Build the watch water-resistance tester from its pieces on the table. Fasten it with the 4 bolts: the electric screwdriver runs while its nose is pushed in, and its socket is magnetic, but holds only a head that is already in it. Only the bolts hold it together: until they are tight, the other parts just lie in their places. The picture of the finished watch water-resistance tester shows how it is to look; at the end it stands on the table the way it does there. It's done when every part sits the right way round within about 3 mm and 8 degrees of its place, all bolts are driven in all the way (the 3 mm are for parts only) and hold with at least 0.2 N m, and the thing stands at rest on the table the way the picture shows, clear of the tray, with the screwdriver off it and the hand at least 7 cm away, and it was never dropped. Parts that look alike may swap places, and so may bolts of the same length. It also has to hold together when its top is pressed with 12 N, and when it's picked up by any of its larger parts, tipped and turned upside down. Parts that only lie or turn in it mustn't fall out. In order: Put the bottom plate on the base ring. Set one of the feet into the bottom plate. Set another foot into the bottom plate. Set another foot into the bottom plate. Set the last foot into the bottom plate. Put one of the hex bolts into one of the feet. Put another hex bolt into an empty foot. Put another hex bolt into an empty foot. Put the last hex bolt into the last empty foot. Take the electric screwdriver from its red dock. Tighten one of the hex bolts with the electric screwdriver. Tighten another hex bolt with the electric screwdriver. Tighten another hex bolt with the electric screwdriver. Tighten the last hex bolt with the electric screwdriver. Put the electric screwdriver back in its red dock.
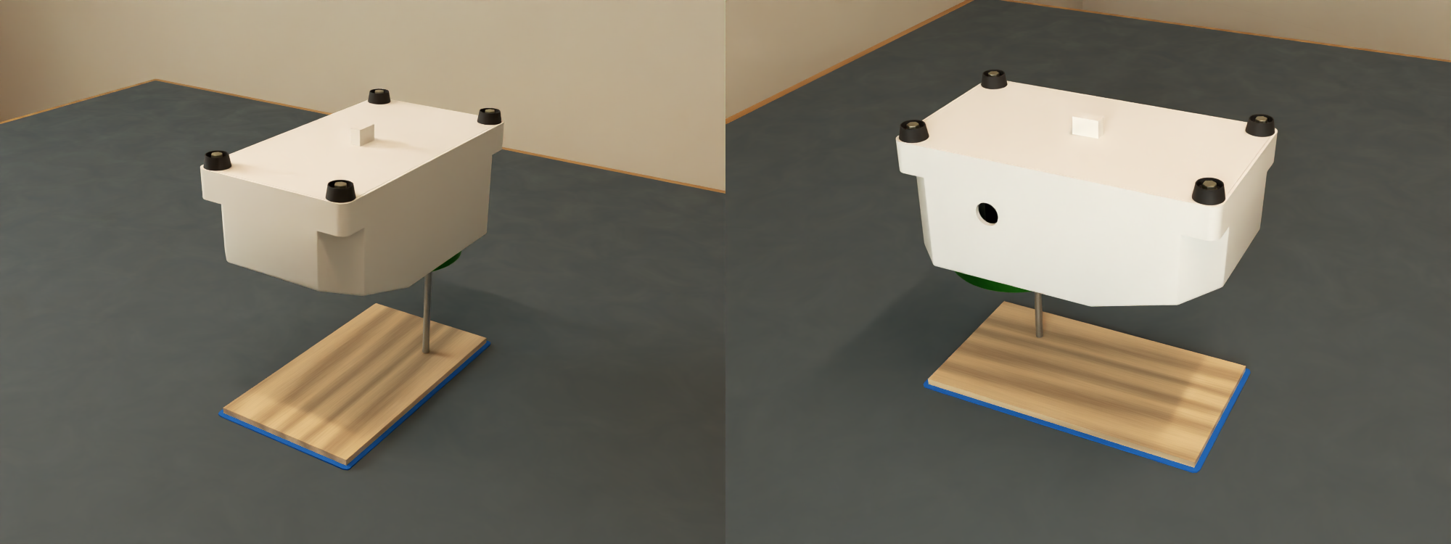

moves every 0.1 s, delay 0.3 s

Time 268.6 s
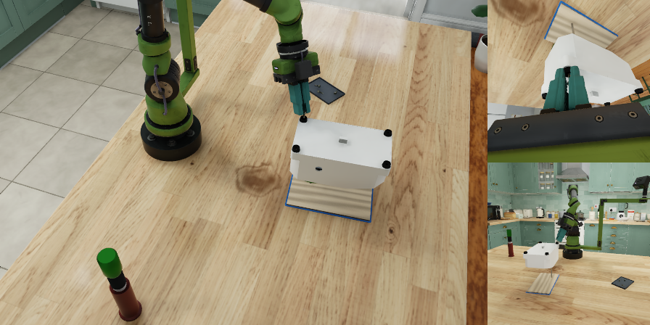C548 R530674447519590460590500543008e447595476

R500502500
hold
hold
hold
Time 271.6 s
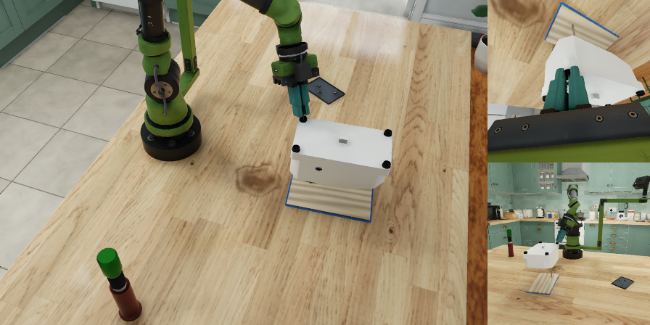C548 R530675447519590460590500543008e447595476

hold
hold
hold
R500500500500500500508
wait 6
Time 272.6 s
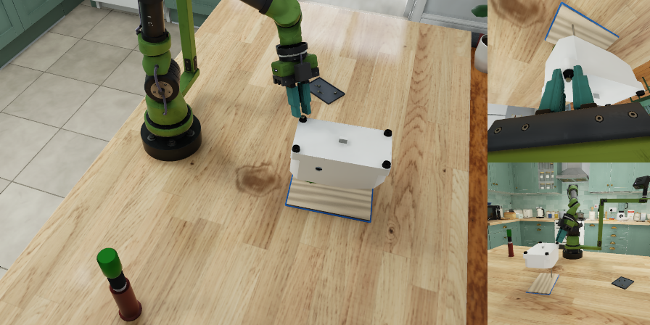C548 R530675447519590460590500543016e447595476

hold
hold
hold
hold
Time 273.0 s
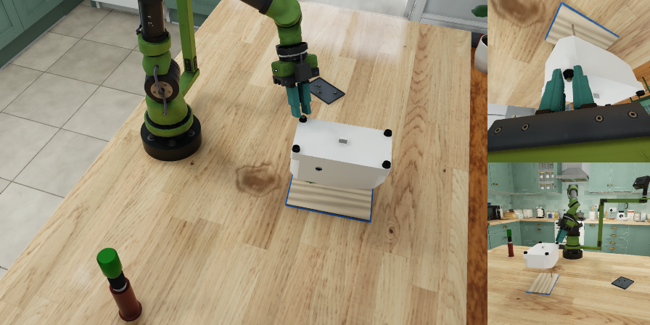C548 R530675447519590460590500543016e447595476

hold
hold
hold
hold
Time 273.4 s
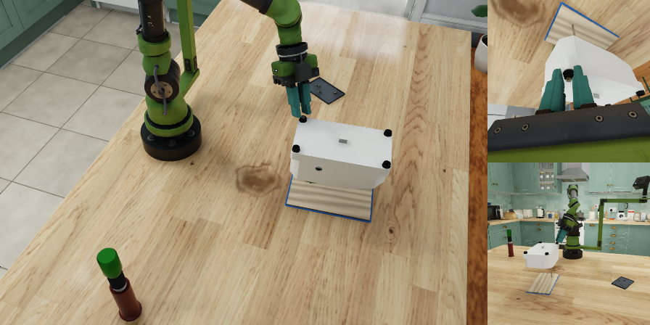C548 R530675447519590460590500543016e447595476

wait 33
R500499500
R500495500
R500490500
R500488500
R501488503501500500517
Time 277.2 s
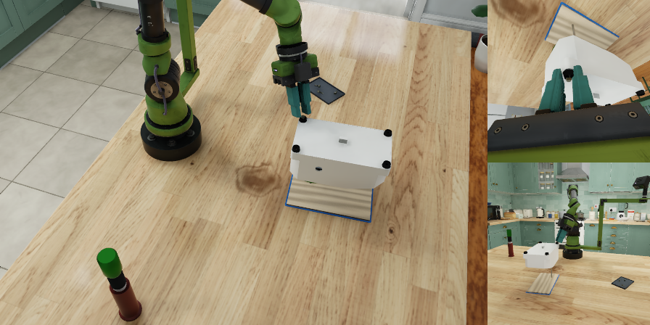C548 R530674447519590460590500543016e446595476

R505489516504498502500
R509495530508496504500
R511509540512494506500
R512521545514492508500
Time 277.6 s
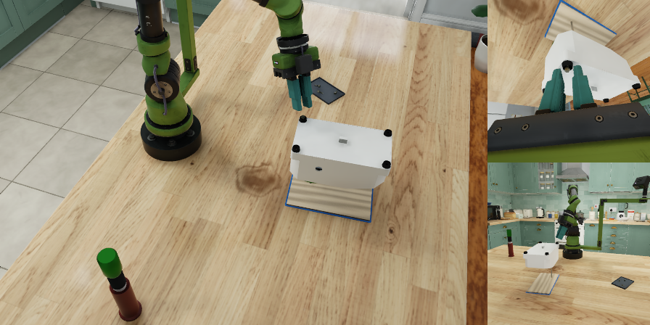C548 R531669450519591462590500545016e445595476

R514527546515492509500
R514528546516492510500
R514529545516491510500
R513530544516491511500
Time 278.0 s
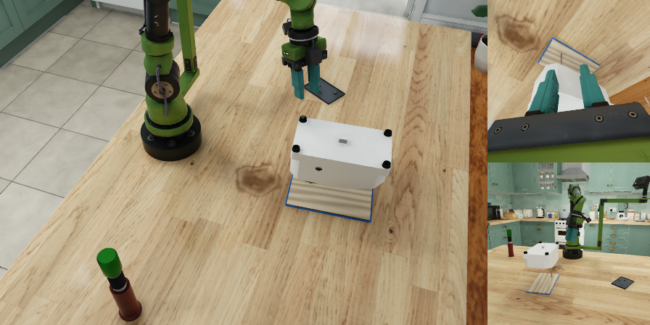C548 R536676468511598482584501554033e456596478

R512530543516491512500
R512529543515491512500
R512528544515491512500
R512527544514492512500
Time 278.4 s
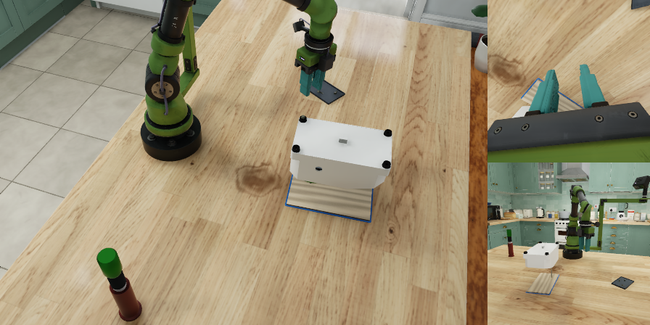C548 R541689487494600506576501564033e473601480

R513526544514492513500
R513525545513492513500
R513523543512492513500
R513522542511492512500
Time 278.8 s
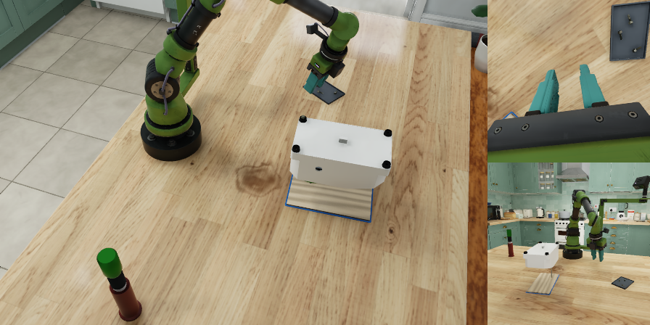C548 R546700507473593524567501574033e493612482

R512523541510493511500
R511523540508494511500
R509520535506495509500
R507515528505497506500
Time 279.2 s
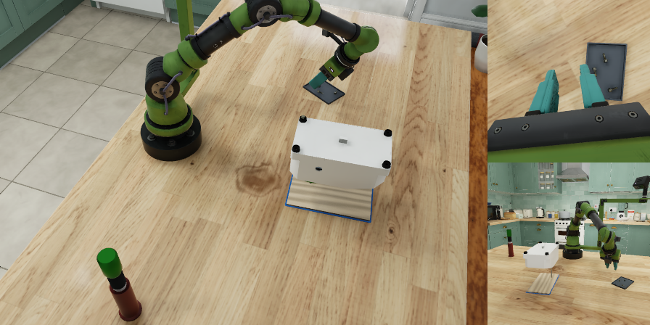C548 R551710525453581534558500581033e510632486

R506510520503498503500
R504507513501499502500
R502503507
R501501502
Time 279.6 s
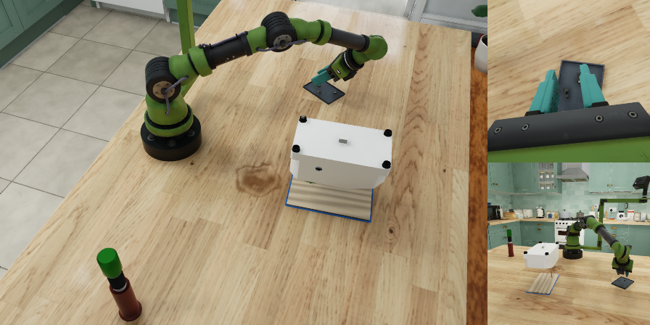C548 R554717538442573536553500585033e517651493

hold
hold
hold
hold
hold
